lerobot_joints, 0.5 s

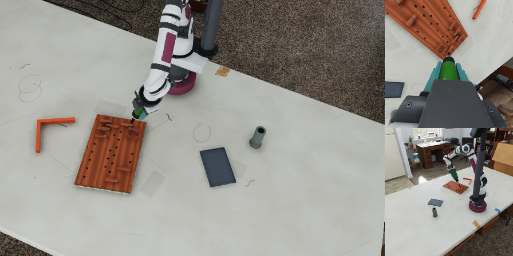R joints -12 25 99 -42 87 28, 343 4 192, -21 -33 -92, -52 -76 39, 34. Camera 1062 356 1255, -56 -13 -82, -37 92 11
{"j1.pos": -11.9, "j2.pos": 25.1, "j3.pos": 99.3, "j4.pos": -42.1, "j5.pos": 86.7, "j6.pos": 28.2, "grip.pos": 42}

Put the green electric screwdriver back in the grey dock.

{"j1.pos": -16.1, "j2.pos": 26.0, "j3.pos": 92.1, "j4.pos": -41.2, "j5.pos": 93.5, "j6.pos": 15.2, "grip.pos": 1}
